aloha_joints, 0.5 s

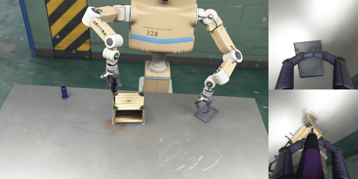R joints 115 29 -122 88 -71 25 -83, 432 -277 281, -4 3 -100, -65 -76 0, 26, tips 0 -26 145, 0 17 146. L joints 35 39 -48 90 -79 -39 165, 358 280 39, 10 -10 -99, -69 -73 0, 0, tips 0 8 129, 0 -6 130. Torso joints 581. Base. Camera 1726 -138 1416, -75 -1 -66, -4 100 3
[0.602, 0.673, -0.839, 1.575, -1.377, -0.676, 2.882, 0.00, 0.000, 0.008, 0.129, 0.000, -0.006, 0.130, 2.010, 0.503, -2.135, 1.537, -1.232, 0.437, -1.445, 0.21, 0.000, -0.026, 0.145, 0.000, 0.017, 0.146, 0.581, 0.000, 0.000, 0.000]

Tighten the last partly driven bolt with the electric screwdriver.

[0.604, 0.671, -0.839, 1.571, -1.377, -0.676, 2.881, 0.00, 0.000, 0.006, 0.128, 0.000, -0.002, 0.127, 1.987, 0.503, -2.139, 1.532, -1.217, 0.421, -1.446, 0.09, 0.000, 0.001, 0.135, 0.000, -0.020, 0.125, 0.581, 0.000, 0.000, 0.000]
